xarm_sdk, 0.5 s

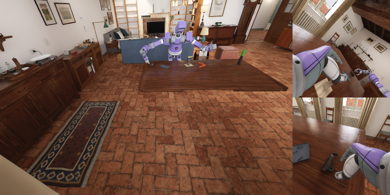R 559 -505 829, -5 45 -89, 99 11 0, 26, tips 15 18 125, 15 76 125, 7 43 74, -10 40 66. L 522 293 1019, -27 -95 -13, -96 28 -2, 24, tips 15 -20 124, 15 -74 125, 6 -44 75, -10 -40 66. Base. Camera 2536 -363 1571, -80 -9 -59, -7 100 -5
right.set_servo_cartesian([558.7, -504.7, 829.2, -179.7, -26.8, 95.9])
right.set_gripper_position(233)
right.move_thumb(14.8, 18.0, 124.6)
right.move_index(15.1, 75.5, 125.1)
right.move_middle(6.7, 43.1, 73.7)
right.move_ring(-9.8, 40.1, 65.9)
left.set_servo_cartesian([521.9, 293.3, 1019.1, -173.5, -82.2, -112.5])
left.set_gripper_position(216)
left.move_thumb(15.1, -19.6, 124.0)
left.move_index(15.1, -74.4, 125.4)
left.move_middle(6.2, -43.6, 74.5)
left.move_ring(-9.9, -40.0, 65.7)
base.move(0.0, 0.0, 0.0)

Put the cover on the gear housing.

right.set_servo_cartesian([557.8, -493.6, 813.1, -179.8, -26.8, 95.9])
right.set_gripper_position(232)
right.move_thumb(14.8, 18.4, 124.5)
right.move_index(14.5, 74.9, 125.5)
right.move_middle(6.6, 43.1, 73.8)
right.move_ring(-9.8, 40.2, 65.7)
left.set_servo_cartesian([521.7, 293.1, 1019.0, -171.2, -82.3, -114.8])
left.set_gripper_position(219)
left.move_thumb(15.2, -19.9, 124.2)
left.move_index(15.0, -74.4, 125.3)
left.move_middle(6.1, -43.4, 75.1)
left.move_ring(-9.9, -39.9, 65.8)
base.move(0.0, 0.2, 0.0)
